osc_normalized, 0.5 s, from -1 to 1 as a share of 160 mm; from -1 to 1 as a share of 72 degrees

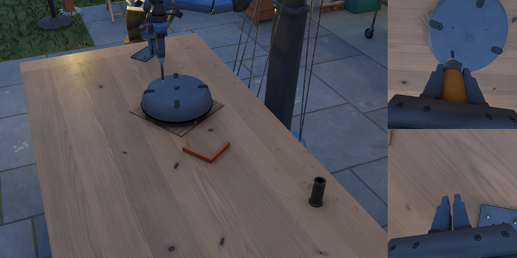R 439 -342 833, 13 27 -95, 71 -70 -10, 10. L 572 5 1033, -1 0 -100, 30 95 0, 34. Base. Camera 1331 1519 1855, -42 -69 -59, -85 52 -1

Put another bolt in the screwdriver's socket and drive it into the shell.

[-0.083, -0.644, -0.124, -0.249, 0.187, -0.095, 0.79, 0.125, 0.178, -0.004, 0.000, 0.000, 0.000, 0.53, 0.000, 0.000, 0.000]
